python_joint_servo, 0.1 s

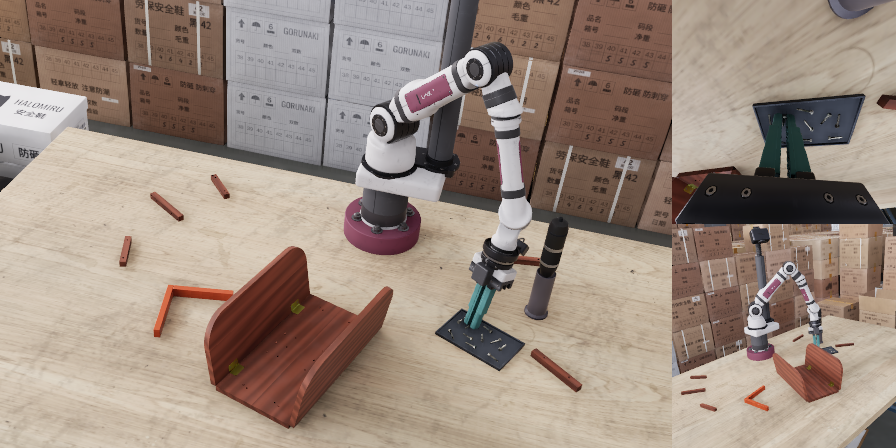R joints -54 39 121 -43 29 116, 246 238 17, 20 -15 -97, 60 80 0, 6. Camera 1606 226 1195, -79 -16 -59, -25 97 7
arm.servo_j([-0.944, 0.680, 2.104, -0.746, 0.502, 2.029])
arm.gripper.move(0.006)

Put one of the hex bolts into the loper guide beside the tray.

arm.servo_j([-0.945, 0.670, 2.111, -0.740, 0.506, 2.022])
arm.gripper.move(0.000)
